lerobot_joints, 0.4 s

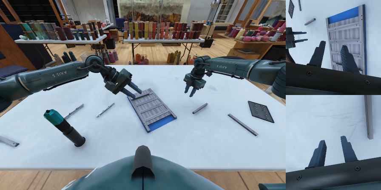R joints 98 36 -115 62 -74 75 85, 587 -301 74, 0 1 -100, -89 -46 0, 33. L joints 86 43 -83 103 -67 56 -127, 458 33 183, 0 -71 -71, 0 71 -71, 34. Torso joints 310. Base. Head 0 42. Camera 113 0 484, 74 0 -67, 0 -100 0
{"right_j1.pos": 97.9, "right_j2.pos": 36.1, "right_j3.pos": -114.7, "right_j4.pos": 62.1, "right_j5.pos": -74.4, "right_j6.pos": 75.5, "right_j7.pos": 85.1, "right_grip.pos": 30, "left_j1.pos": 85.6, "left_j2.pos": 43.4, "left_j3.pos": -83.3, "left_j4.pos": 103.3, "left_j5.pos": -66.9, "left_j6.pos": 56.2, "left_j7.pos": -127.2, "left_grip.pos": 31, "t1.pos": 309.7, "forward.pos": 0.0, "left.pos": 0.0, "turn_left.pos": 0.0, "pan.pos": 0.1, "tilt.pos": 42.0}

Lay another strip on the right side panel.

{"right_j1.pos": 103.7, "right_j2.pos": 47.7, "right_j3.pos": -115.3, "right_j4.pos": 74.9, "right_j5.pos": -76.9, "right_j6.pos": 77.9, "right_j7.pos": 83.7, "right_grip.pos": 77, "left_j1.pos": 85.5, "left_j2.pos": 43.4, "left_j3.pos": -83.3, "left_j4.pos": 103.2, "left_j5.pos": -66.9, "left_j6.pos": 56.3, "left_j7.pos": -127.3, "left_grip.pos": 31, "t1.pos": 309.7, "forward.pos": 0.1, "left.pos": 0.2, "turn_left.pos": 0.0, "pan.pos": 0.1, "tilt.pos": 41.9}
